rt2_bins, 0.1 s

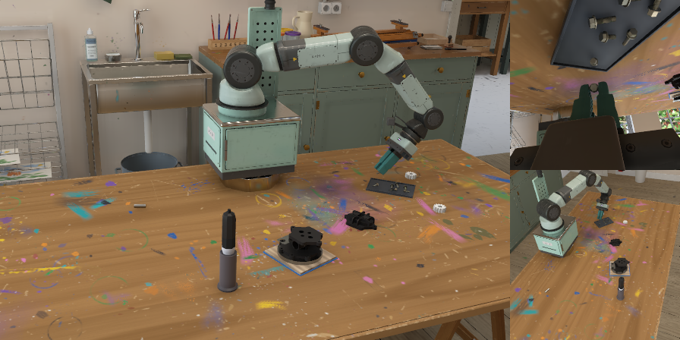R 169 393 64, -5 -65 -76, 100 -8 0, 11. Camera 1626 -619 775, -86 34 -39, 35 94 4

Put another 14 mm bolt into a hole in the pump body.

0 138 118 137 136 127 126 255
